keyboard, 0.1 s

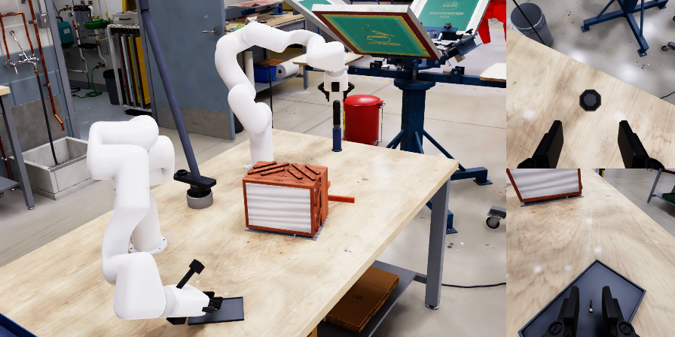R -171 861 1158, 64 47 61, 69 0 -72, 26. L 321 637 2256, 9 86 49, 98 0 -18, 62. Camera 907, -3 39 92, 100 7 0

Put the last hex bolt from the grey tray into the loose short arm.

R> x16
